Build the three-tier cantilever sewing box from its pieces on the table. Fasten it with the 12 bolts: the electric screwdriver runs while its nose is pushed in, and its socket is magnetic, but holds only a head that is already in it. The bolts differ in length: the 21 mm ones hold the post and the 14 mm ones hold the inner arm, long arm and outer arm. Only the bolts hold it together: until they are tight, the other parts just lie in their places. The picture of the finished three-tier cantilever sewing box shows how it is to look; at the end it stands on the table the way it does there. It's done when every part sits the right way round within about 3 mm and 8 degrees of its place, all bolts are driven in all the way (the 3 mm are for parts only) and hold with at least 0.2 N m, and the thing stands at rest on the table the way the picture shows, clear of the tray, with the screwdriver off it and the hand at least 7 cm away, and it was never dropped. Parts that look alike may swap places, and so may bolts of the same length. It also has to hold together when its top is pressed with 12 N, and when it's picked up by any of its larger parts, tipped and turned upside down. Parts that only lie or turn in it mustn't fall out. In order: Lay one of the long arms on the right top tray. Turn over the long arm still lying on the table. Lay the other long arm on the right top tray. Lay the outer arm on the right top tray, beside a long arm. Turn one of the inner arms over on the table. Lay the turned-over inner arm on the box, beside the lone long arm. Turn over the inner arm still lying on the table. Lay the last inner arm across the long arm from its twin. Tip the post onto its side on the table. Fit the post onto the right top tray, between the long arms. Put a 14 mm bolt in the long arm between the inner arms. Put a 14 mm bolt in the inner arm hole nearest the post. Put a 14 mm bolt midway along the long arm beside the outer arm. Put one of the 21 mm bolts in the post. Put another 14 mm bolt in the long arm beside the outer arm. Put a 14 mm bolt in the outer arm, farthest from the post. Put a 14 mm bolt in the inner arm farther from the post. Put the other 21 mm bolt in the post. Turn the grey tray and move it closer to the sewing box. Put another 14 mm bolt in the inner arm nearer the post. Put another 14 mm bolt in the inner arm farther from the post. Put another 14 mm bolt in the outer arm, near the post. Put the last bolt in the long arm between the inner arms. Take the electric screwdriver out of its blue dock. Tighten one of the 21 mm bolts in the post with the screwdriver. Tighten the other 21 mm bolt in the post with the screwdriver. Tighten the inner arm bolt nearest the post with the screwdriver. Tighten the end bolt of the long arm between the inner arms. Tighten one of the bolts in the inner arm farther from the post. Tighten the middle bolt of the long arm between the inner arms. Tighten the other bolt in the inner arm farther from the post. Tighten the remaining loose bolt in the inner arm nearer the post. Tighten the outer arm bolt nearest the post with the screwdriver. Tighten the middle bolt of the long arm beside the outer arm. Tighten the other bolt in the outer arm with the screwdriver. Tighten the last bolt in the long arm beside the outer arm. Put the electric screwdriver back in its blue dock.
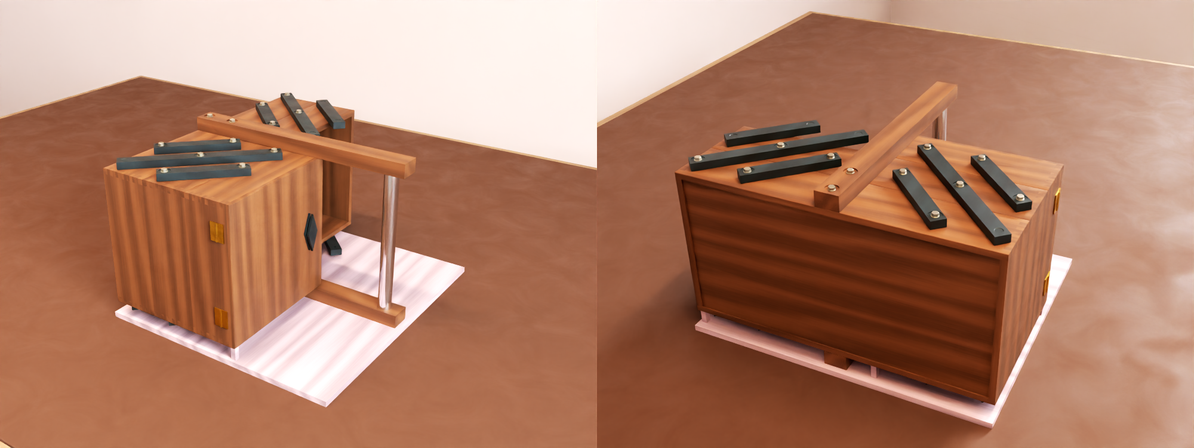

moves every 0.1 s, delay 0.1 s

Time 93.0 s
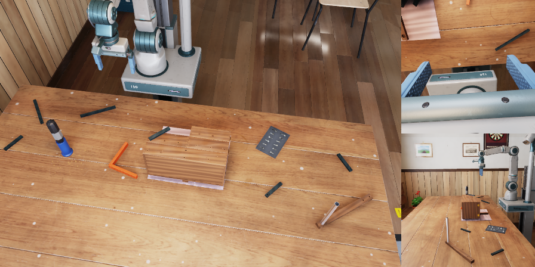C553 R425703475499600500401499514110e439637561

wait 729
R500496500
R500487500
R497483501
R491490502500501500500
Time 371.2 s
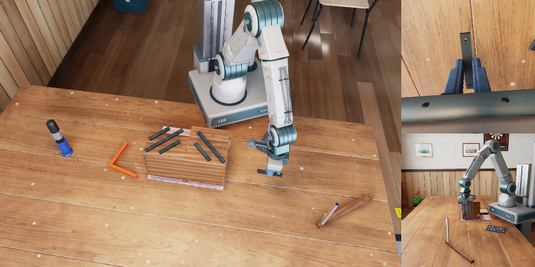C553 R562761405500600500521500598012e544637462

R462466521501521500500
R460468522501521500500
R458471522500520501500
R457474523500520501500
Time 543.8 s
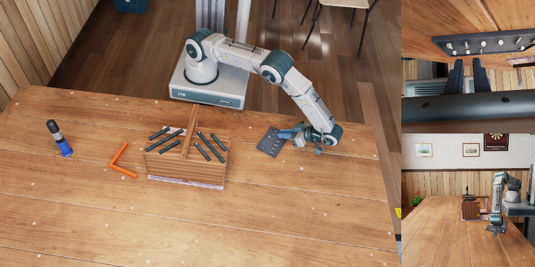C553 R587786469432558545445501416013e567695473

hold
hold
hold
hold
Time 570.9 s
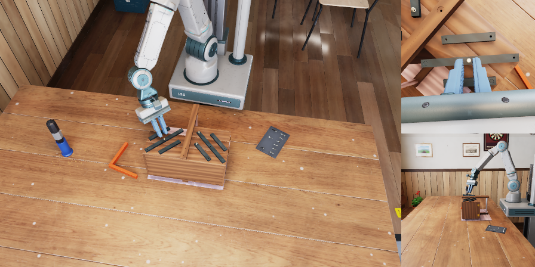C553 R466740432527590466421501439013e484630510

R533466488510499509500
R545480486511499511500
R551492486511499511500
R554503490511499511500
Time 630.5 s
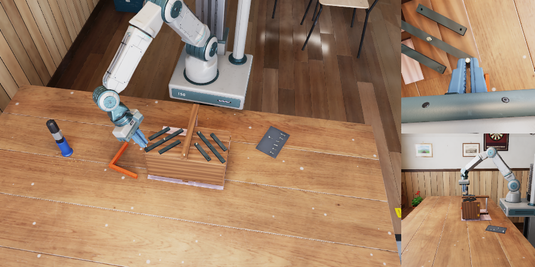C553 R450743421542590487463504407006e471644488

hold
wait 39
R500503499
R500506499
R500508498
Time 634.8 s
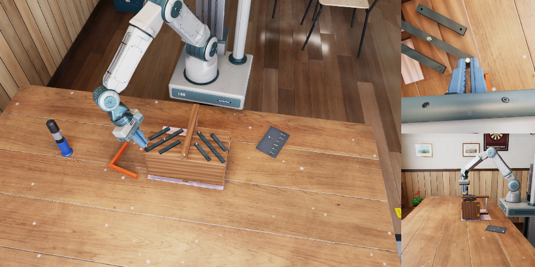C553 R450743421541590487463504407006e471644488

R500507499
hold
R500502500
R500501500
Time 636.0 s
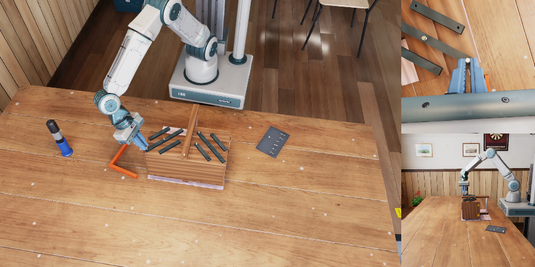C553 R450746421542590487463504407006e470645487

R500504501
hold
hold
hold
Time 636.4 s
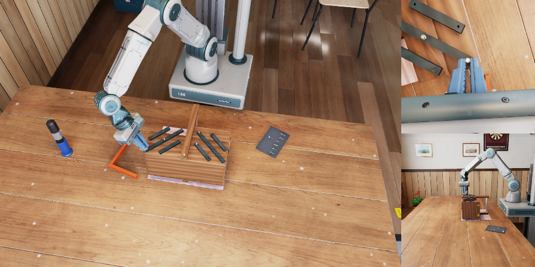C553 R450747421541590487463504407006e469645486

hold
hold
hold
hold
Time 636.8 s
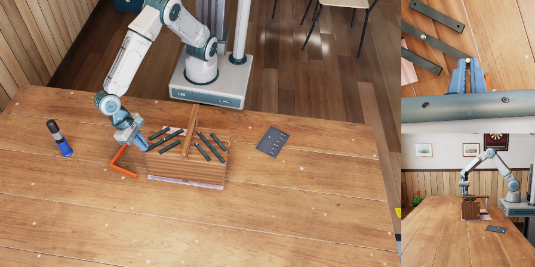C553 R450747421541590487463504407006e469645486

hold
hold
hold
hold
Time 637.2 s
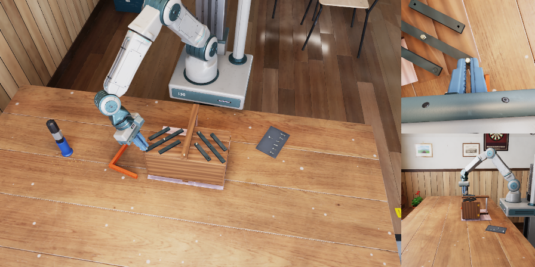C553 R450747421541590487463504407006e469645487

hold
hold
hold
hold
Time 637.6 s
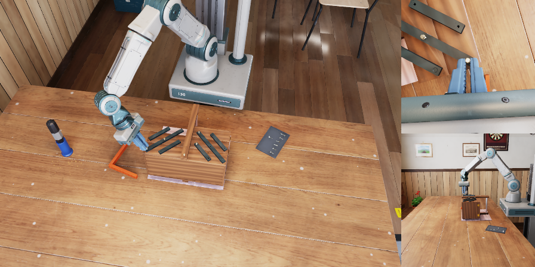C553 R450747421541590487463504407006e469645487

hold
hold
hold
hold
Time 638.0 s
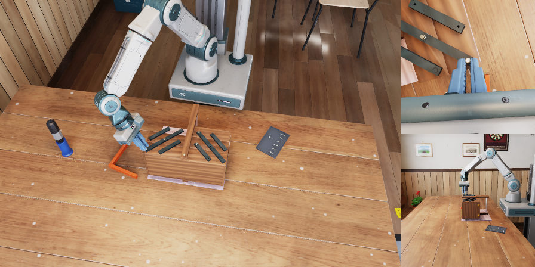C553 R450747421541590487463504407006e469645487

hold
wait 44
R500500500500500501515
R500500500500500501507
hold
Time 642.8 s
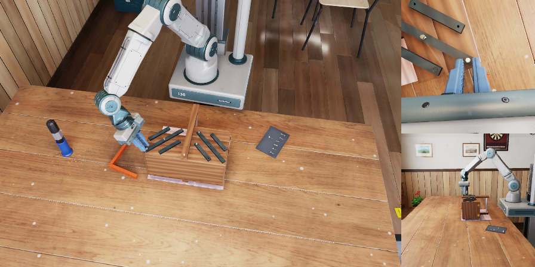C553 R450747421541590487463503407019e470645487

hold
hold
hold
R500496500
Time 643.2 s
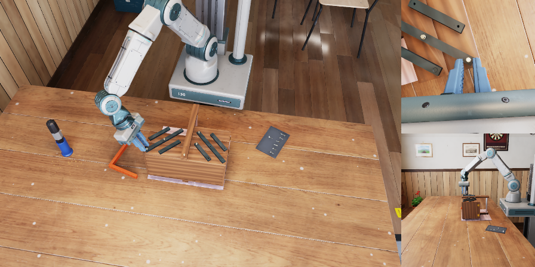C553 R450747421541590487463503407013e470645487

R500486500
R504475501
R513467502501500502500
R526466503503500506500
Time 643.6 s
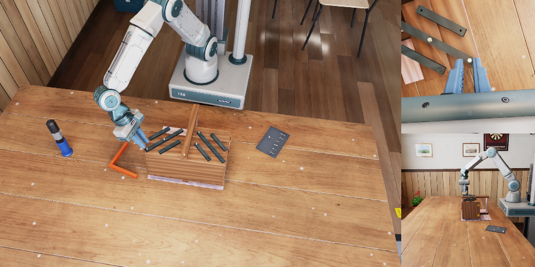C553 R451741421540591487463503407013e471643489

R540473505505500509500
R549482507506500512500
R553490508507500513500
R554495508507501513500
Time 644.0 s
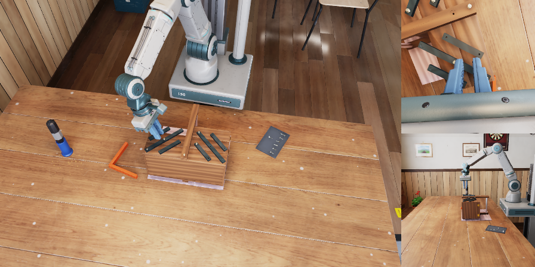C553 R467731423527596493462504407013e483635496

R555499508506501512500
R555501509506500512500
R555503510507500513500
R555505509507501513500
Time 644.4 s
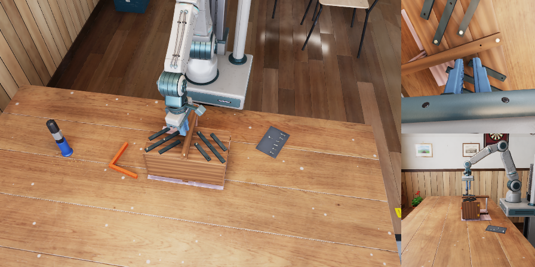C553 R489730427510599501461505408013e495631503

R555508509506501513500
R555509510506501512500
R554510510506500512500
R553512509506501513500e530510484
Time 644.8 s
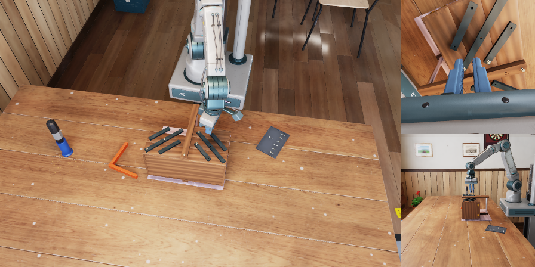C553 R511734432492599510459505409013e505631502

R553513509506501513500
R553514510507501513500
R552514510506500513500
R552516509506500513500
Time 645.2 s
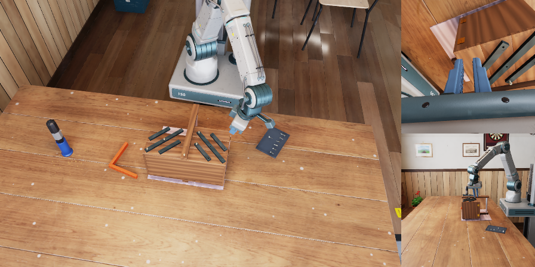C553 R532739435474595518457505410013e517636495

R553517510506500512500
R552519510506501512500
R550521510506501513500
R550523510506501513500
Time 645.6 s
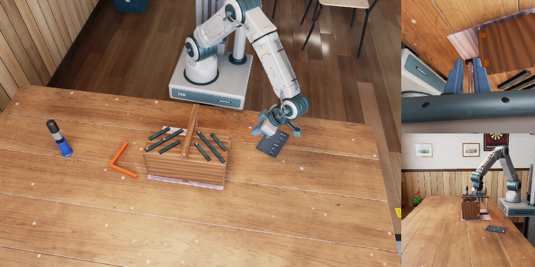C553 R553746440458587525455504411013e533646486

R548525510506500513500
R546527511505500513500
R545530512505500513500
R543533513506501513500
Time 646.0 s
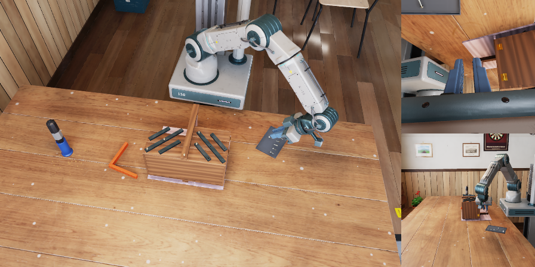C553 R573756444442575532454502411013e551663479

R538536513506501512500
R532539513505500512500
R523540512504500510500
R514540511503500507500
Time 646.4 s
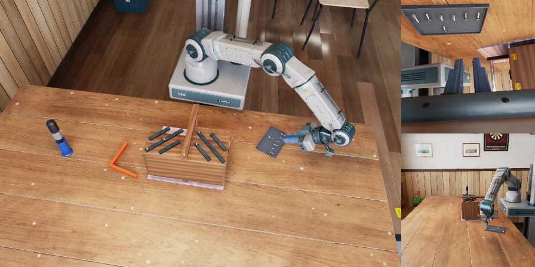C553 R587770450430561537454501411013e567689476

R505535508502500504500
R501529507
R498521505
R497513503
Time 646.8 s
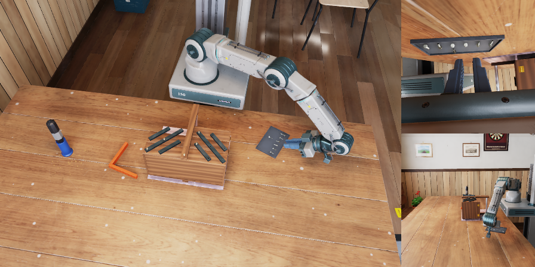C553 R590784453427556539453500412013e573705476

R497506501
hold
R500500500
hold
hold
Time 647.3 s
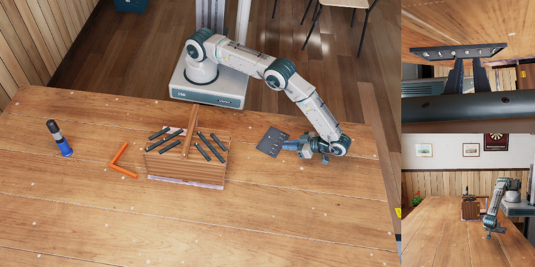C553 R589786453427557539453500412013e573706476

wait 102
R496501502
R489504507
R484506510e499482503
R484508511499501500500
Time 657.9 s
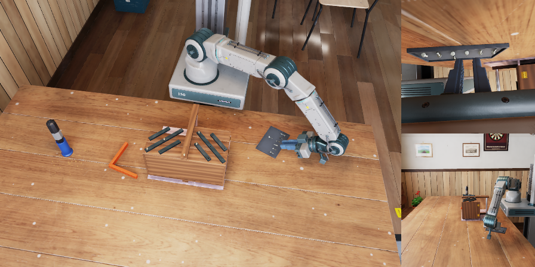C553 R586787455427557539454500411013e572704476

R488508508
R493510505
R497508502
hold
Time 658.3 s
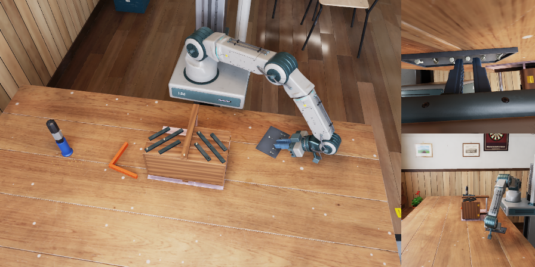C553 R582791458428557539453500412013e572701477

hold
R500502500500500499487
hold
hold
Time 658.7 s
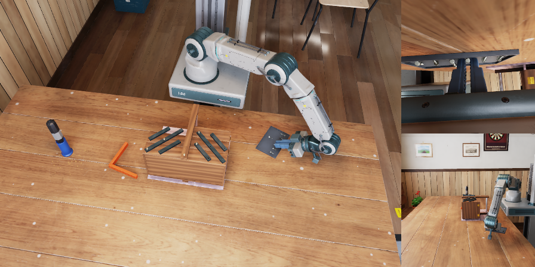C553 R582791458428557539453500412006e572700477

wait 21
R500501500
R500492500
R499479499
R495463498498499496500
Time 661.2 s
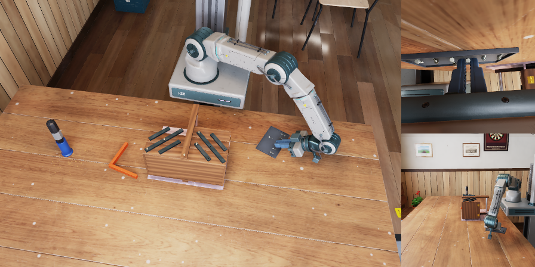C553 R582789458428557539453500412006e572700477

R490453497496499491500
R482450494495500488500
R475451491495500486500
R468455489494500486500
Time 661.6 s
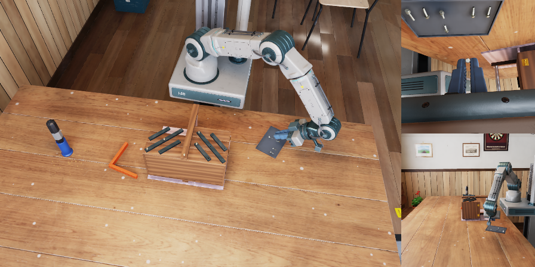C553 R577771456436568535453501412006e565679479

R464458488494500485500
R460463488494500485500
R458466486494499486500
R456469486494499486500
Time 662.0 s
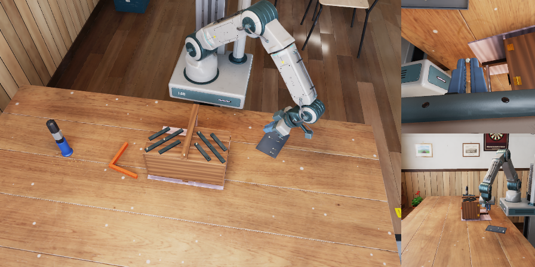C553 R562755451452583528454504411006e547654484

R455471486494500486500
R452474486494500485500
R451477486493499485500
R450479485493499486500
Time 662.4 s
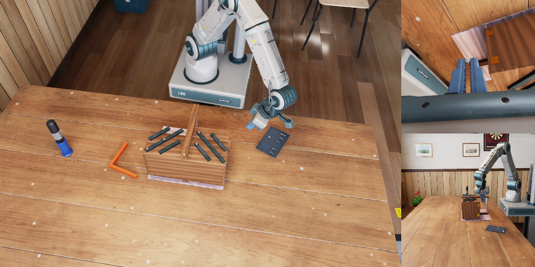C553 R541743444472594519457506410006e522636495

R450481485493499486500
R450483484494500486500
R449485484493500486500
R448487483493499486500
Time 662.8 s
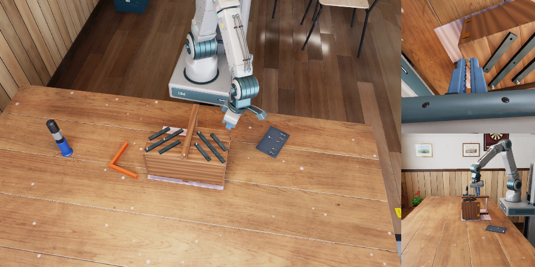C553 R524737439489599512458506409006e511631502

R448488483493499486500
R448490483493499485500
R447492483493500485500
R446496484493499486500
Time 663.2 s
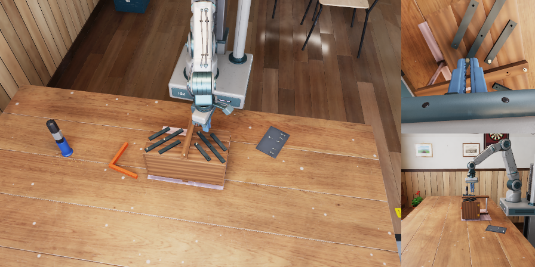C553 R503732431510599502461506408006e501629506

R446498484493499486500
R447502483493499486500e476509481
R447504483492500486500
R451509485493499487500
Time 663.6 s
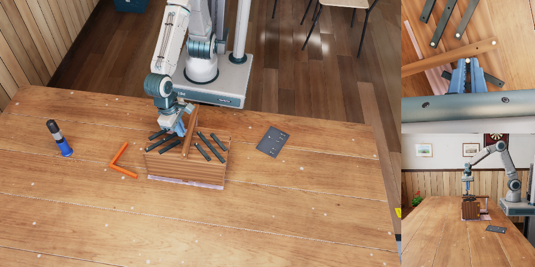C553 R482732425530595494462505407006e492631501

R456513487494499489500
R466518490
R476520493498500497500
R487518496
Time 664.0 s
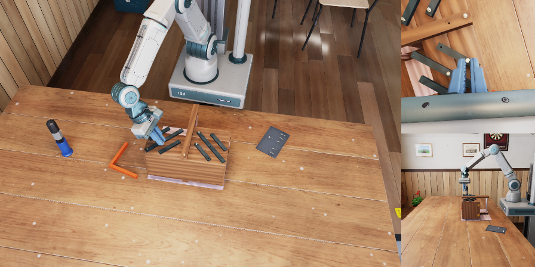C553 R465739419542590488464504407006e478639490

R493515498
R498510500
hold
hold
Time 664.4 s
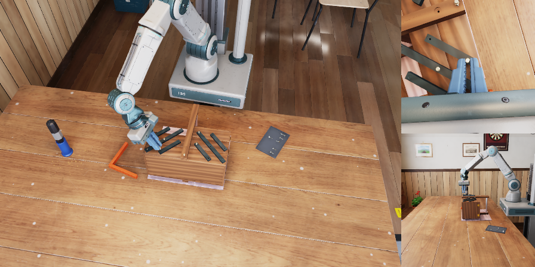C553 R463743419542590487464504407006e476641488

hold
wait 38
R500501500
R500504499
R500507499501500500500
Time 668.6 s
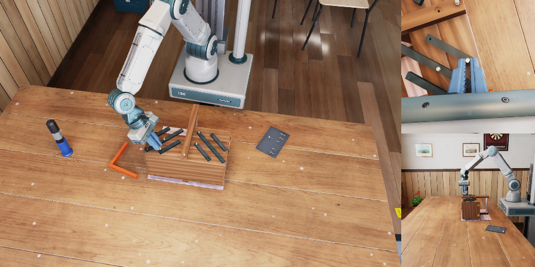C553 R463743419542590487464504407006e476641488

R500507500
R500505500
R500503500
R500502500
